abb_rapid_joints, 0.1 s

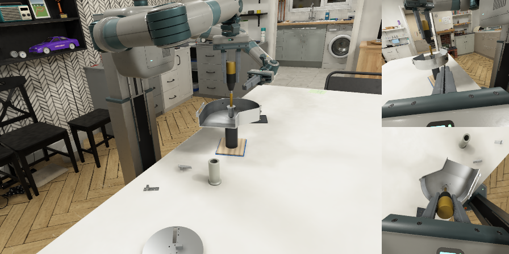R joints 95 21 -85 114 -83 94 -24, 497 -25 302, -1 1 -100, -89 -46 0, 36. L joints 54 67 -83 100 -18 63 -111, 458 219 200, -17 -97 -16, -98 18 0, 2. Torso joints 740. Base. Camera 925 -927 563, -52 74 -42, 83 55 -8
T_ROB_R: MoveAbsJ [94.5,21.3,-84.7,114.0,-83.4,94.3,-24.3], vmax, fine, tool0;
T_ROB_R: g_MoveTo 36.2;
T_ROB_L: MoveAbsJ [54.3,67.2,-82.9,99.9,-17.6,62.8,-111.2], vmax, fine, tool0;
T_ROB_L: g_MoveTo 1.7;
Set_torso [740.3];
Set_base [0.0,0.0,0.0];

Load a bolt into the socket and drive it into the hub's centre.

T_ROB_R: MoveAbsJ [94.5,21.1,-84.7,114.1,-83.4,94.2,-24.1], vmax, fine, tool0;
T_ROB_R: g_MoveTo 0.2;
T_ROB_L: g_MoveTo 0.0;
